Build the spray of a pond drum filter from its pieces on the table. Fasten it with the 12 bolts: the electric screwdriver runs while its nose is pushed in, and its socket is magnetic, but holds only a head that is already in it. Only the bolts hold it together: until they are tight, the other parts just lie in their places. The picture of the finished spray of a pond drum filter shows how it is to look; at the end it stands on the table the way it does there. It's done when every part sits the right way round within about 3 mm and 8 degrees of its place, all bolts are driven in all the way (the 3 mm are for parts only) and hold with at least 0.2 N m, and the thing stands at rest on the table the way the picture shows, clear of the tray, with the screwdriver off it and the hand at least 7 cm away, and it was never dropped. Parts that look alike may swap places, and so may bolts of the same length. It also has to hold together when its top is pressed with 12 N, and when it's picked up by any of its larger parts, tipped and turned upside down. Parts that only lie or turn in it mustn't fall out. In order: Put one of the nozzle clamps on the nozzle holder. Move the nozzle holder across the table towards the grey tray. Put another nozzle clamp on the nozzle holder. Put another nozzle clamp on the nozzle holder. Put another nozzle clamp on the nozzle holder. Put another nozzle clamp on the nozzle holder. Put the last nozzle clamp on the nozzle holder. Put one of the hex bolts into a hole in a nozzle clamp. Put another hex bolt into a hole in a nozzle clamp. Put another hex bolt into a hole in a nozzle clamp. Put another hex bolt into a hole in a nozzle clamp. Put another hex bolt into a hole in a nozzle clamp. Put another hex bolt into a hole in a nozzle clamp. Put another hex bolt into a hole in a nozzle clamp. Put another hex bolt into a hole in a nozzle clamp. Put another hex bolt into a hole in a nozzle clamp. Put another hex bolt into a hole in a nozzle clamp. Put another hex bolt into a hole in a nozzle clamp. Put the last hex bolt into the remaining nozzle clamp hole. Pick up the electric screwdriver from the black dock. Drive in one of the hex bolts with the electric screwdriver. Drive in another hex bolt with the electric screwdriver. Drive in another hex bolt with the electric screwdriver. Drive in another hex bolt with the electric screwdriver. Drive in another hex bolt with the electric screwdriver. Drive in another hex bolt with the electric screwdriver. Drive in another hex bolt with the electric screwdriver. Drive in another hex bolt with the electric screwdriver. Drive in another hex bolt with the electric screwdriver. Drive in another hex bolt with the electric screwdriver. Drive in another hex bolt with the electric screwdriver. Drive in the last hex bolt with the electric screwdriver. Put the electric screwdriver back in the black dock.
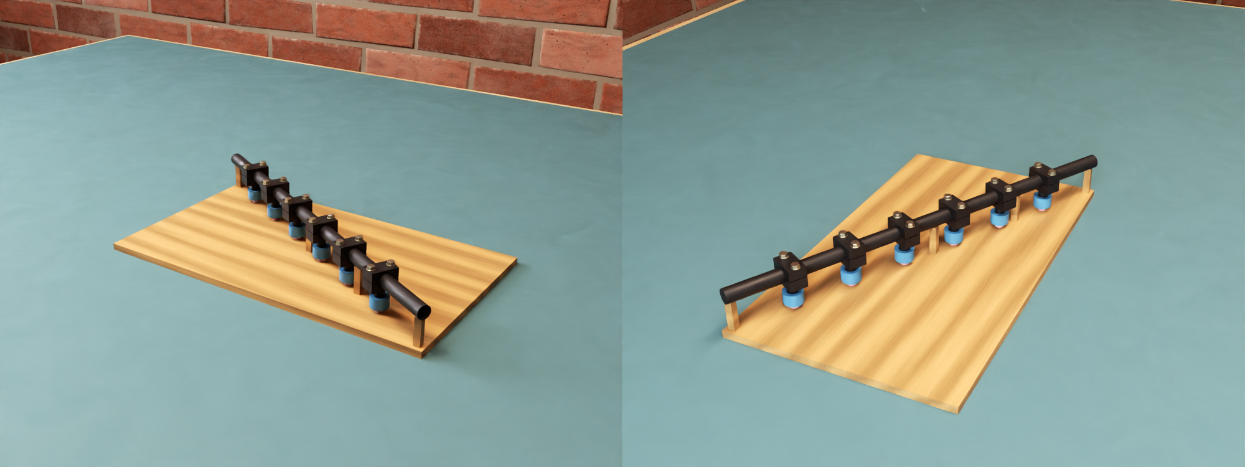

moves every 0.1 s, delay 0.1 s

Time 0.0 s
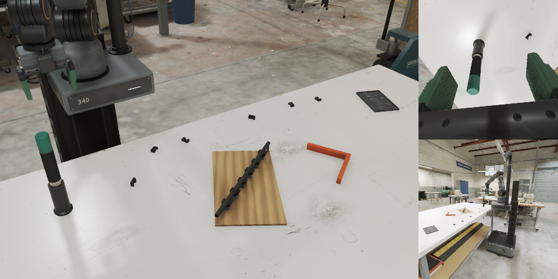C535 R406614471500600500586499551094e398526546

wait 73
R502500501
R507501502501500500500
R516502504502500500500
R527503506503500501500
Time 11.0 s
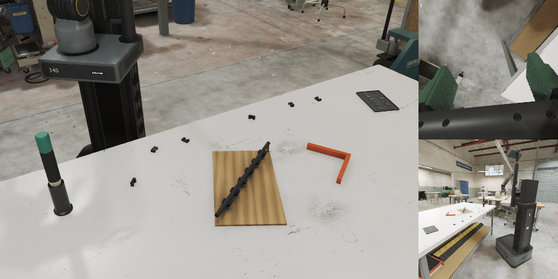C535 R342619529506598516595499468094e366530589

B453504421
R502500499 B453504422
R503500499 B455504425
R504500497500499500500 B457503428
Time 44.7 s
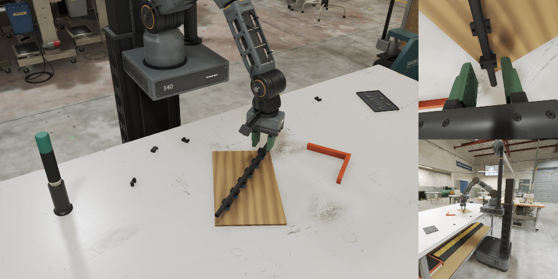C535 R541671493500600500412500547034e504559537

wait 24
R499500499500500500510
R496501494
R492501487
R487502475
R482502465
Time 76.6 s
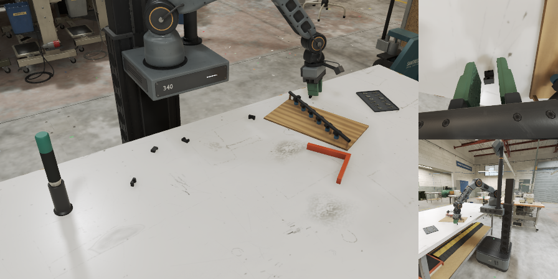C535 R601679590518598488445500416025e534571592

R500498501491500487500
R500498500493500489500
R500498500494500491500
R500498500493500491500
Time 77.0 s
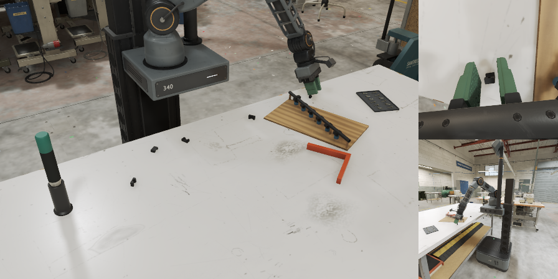C535 R601678591537590477446500416025e531566596

R500498500493500490500
R499498500492500488500
R499497500491501486500
R499497501489500482500
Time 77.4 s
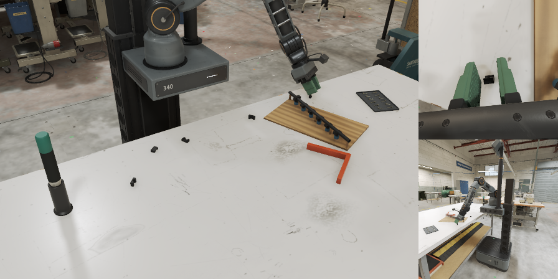C535 R600677591550580467445499416025e530566599

R499497502486500478500
R498497503485500477500
R499497503487500479500
R499498501490500484500
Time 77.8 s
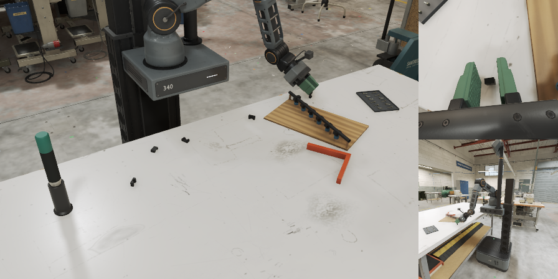C535 R600676592571552453445500416025e531571605

R498499500493500490500
R499500500496500494500
hold
hold
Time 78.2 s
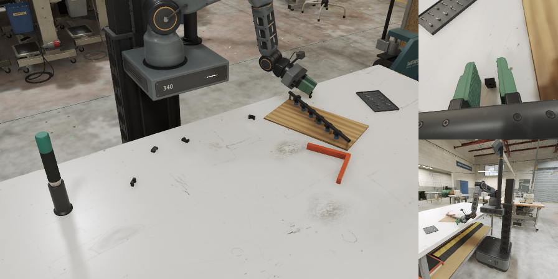C535 R599676592578538450445500416025e533577609

hold
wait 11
R500502500500499500500
R501503500500499500475
hold
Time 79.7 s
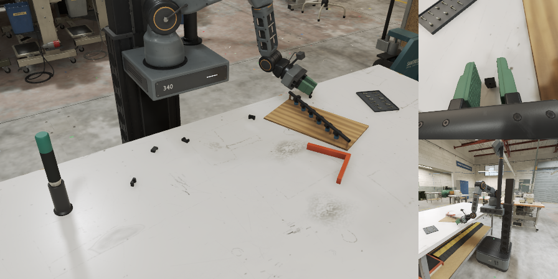C535 R599676592578538450446500416025e533578609

hold
hold
hold
hold
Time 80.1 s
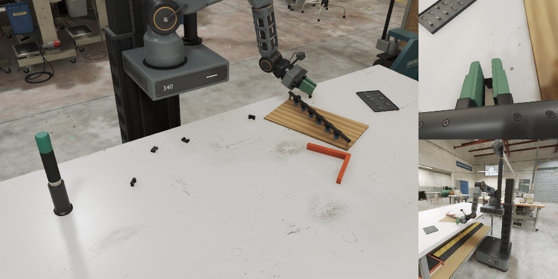C535 R599677592578538450446500416013e533578609

R500498500
R500492500
R500488499
R500488499
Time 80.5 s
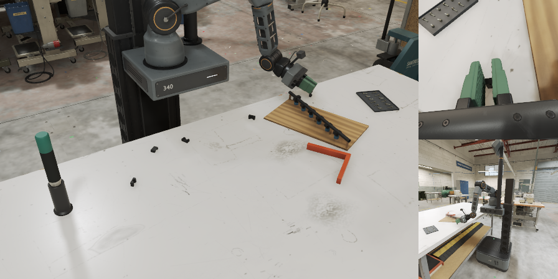C535 R600674592578538450446500416013e533577609

R500491499
R500495500
hold
hold
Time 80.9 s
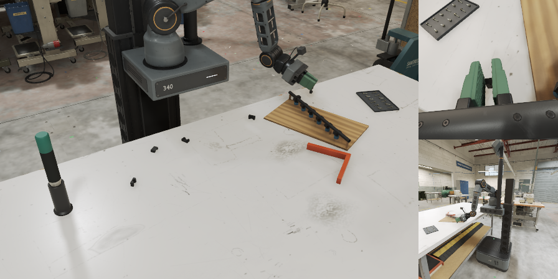C535 R599671592578538450446500416013e532573608

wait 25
R500498499501501499500
R499495498503504498500
R498492496506508495500
R496492493510513491500
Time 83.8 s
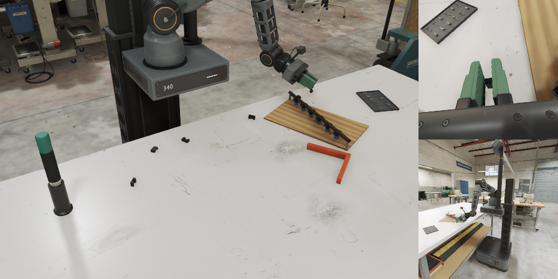C535 R599670591577538448443504418013e531573608

R494493491513517489500
R493495491515519487500
R493497491516520485500
R493498491516521485500
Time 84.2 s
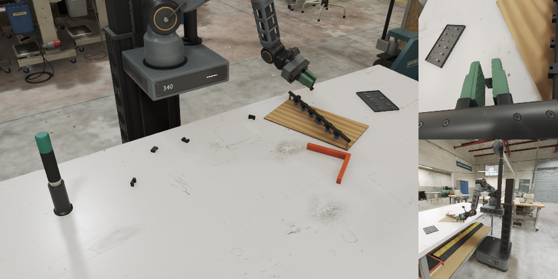C535 R597667587569536437427531439013e531571609

R492499491515521485500
R492499492514521484500
R492500493514521483500
R493500493513520483500
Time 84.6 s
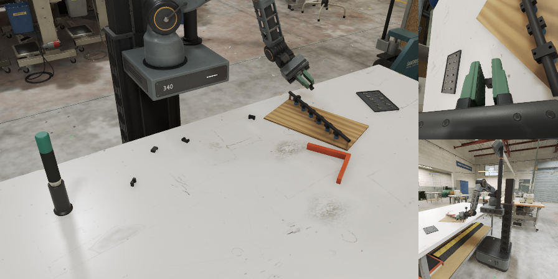C535 R593667584555537425424560474013e531572610

R493500493513520483500
R494500494512521483500
R494501495512521483500
R494502497511520482500
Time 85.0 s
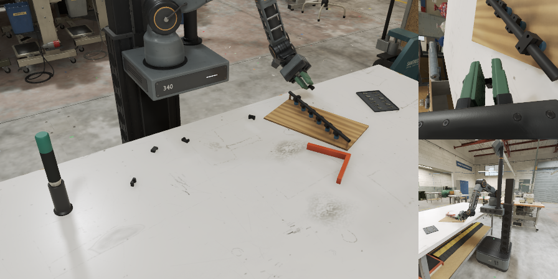C535 R591667581540540418441580510013e531573610

R494503497511521482500
R495503497510521482500
R495502497509521482500
R496502498509521482500
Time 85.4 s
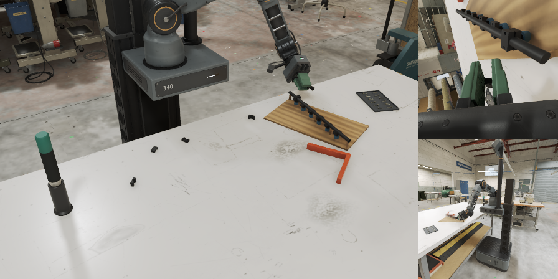C535 R588668580525544414472589537013e532575609

R496502499509522482500
R497503499508522482500
R498503499507522482500
R498502499507522482500
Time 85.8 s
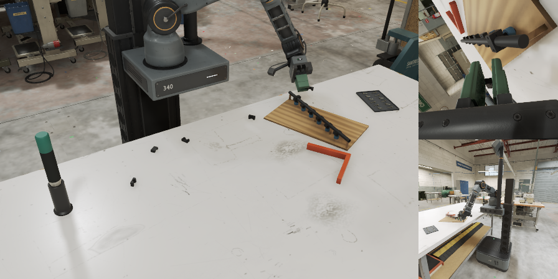C535 R587669579509551414512585551013e533576608

R498501499507522483500
R499501498506523483500
R500502498505523483500
R501502498505523483500
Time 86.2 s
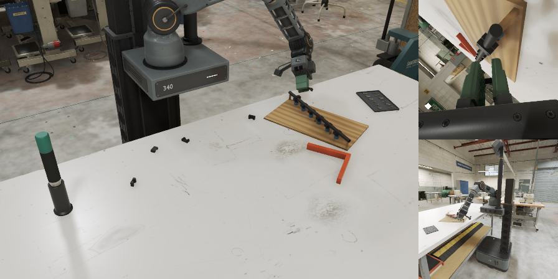C535 R586670579494558419551571548013e534578606

R502502498504524483500
R502502497504524484500
R502501497504524484500
R503500497503525484500
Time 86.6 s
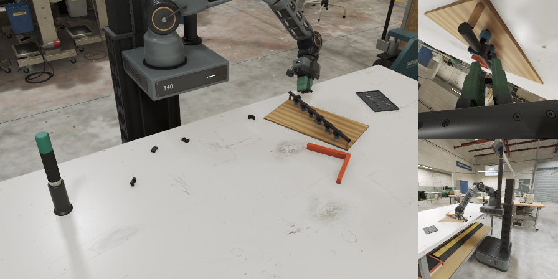C535 R587671578481566428581552527013e535580603

R503500496503525485500
R503500495503525485500
R503500495503526486500
R503500494502526487500
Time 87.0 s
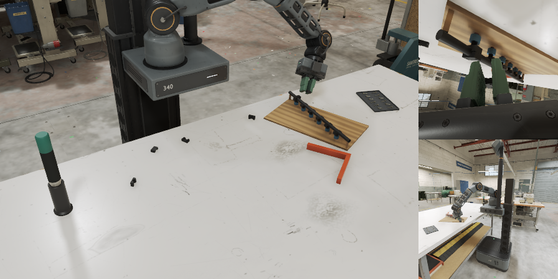C535 R588671576472575440595530493013e537581598

R503500493502526487500
R503500493502527487500
R503500493502527488500
R502500492502527489500
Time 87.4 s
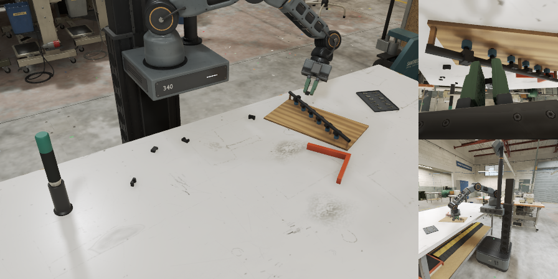C535 R590671574466583455589513455013e537581592

R502500491502528490500
R502501490502528490500
R501502490502527491500
R500502490502524493500
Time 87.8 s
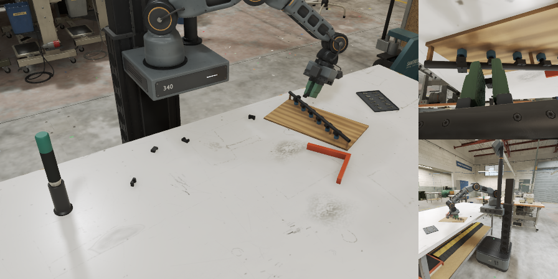C535 R591671570464589473563502422013e538581586

R500503492502520495500
R500505495502515496500
R499505497501509498500
R499503499500504499500
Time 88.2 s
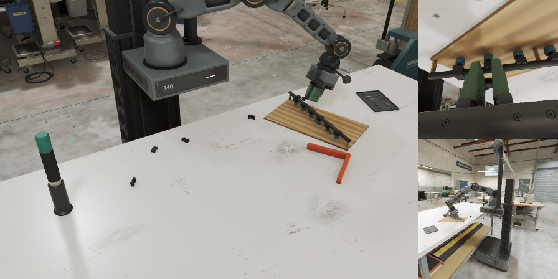C535 R591673567464592486540501408013e537581581

R500502500
hold
hold
hold
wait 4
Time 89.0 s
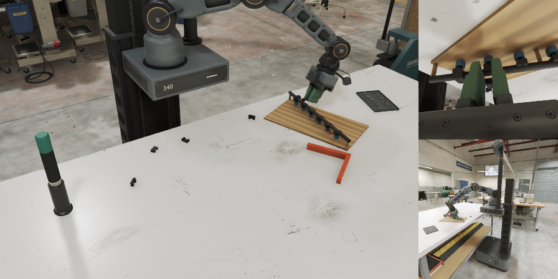C535 R591674567465593486538501407013e537582580

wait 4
R501503500
R502506501
R501506501
R500505501
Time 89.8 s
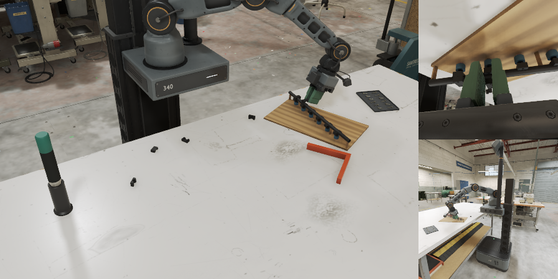C535 R591675567465593486538501407013e538583580

R500503500
R500502499
R499503499
hold
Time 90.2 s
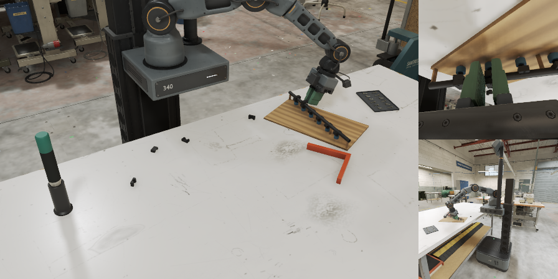C535 R591676567464592486538501407013e538585580

R500502500
R501501500500500500515
R501500500500500500511
hold
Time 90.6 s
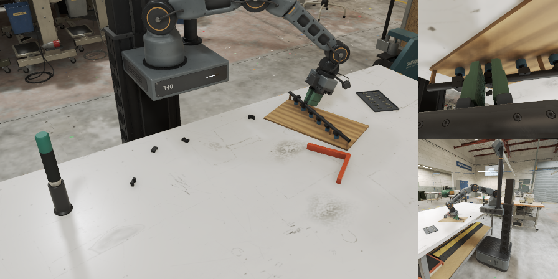C535 R591677567464592486538501407013e538585580

hold
hold
hold
hold
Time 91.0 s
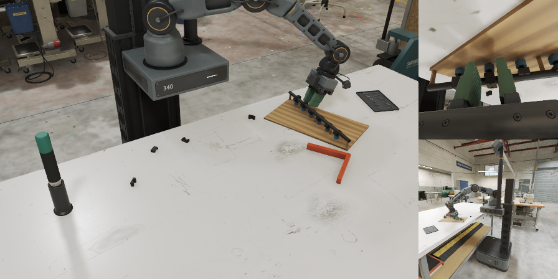C535 R591677567464592486538501407024e538585580

R500495500
R500490499
R499488499
R499490500
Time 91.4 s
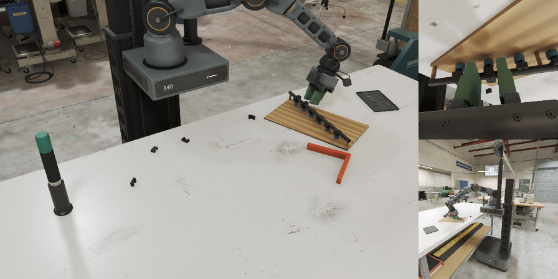C535 R591674567465593486538501407024e538583580

R499494501
hold
hold
hold
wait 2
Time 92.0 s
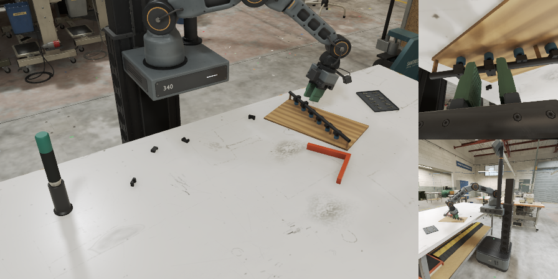C535 R591672567464592486538501407024e537581580

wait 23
R499498499502499500495
R496494499504496500500
R491491497508491499500
R485491496514485499505
R481493495519481500500
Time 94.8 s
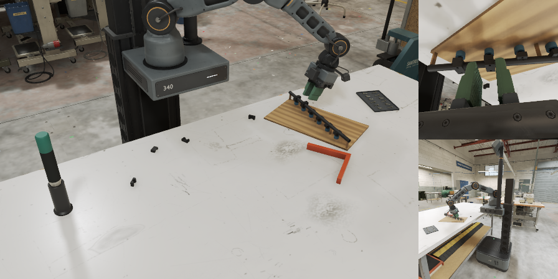C535 R589670566466593490544507411019e536577579

R480495495521480500500
R479497495521479500500
R478498495521479500500
R478499495521479500500
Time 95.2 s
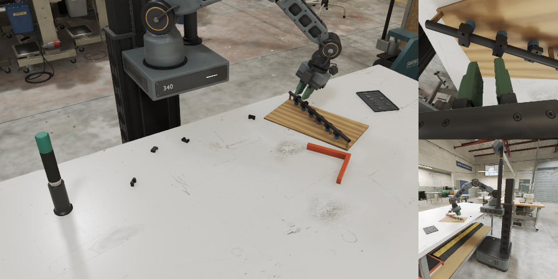C535 R580668564467594508568530434019e532569573

R477499495521479500500
R477500496521479500500
R478501496521479500500
R479502495521478500500
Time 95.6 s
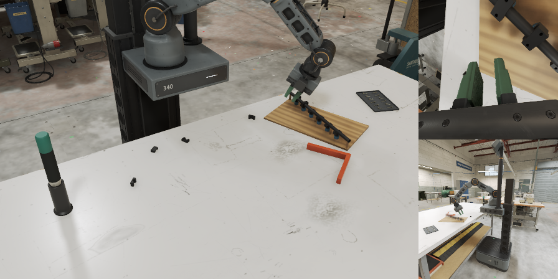C535 R570668562462588526584545471019e529567567

R479502494521478500500
R479502494520479500500
R479503495520479500500
R479503495521479500500
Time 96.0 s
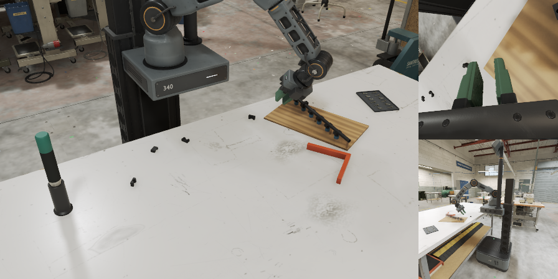C535 R561668559451578538587547514019e529570562

R479503494521479500500
R479503494521479500500
R479504495521479500500
R479506495521479499500
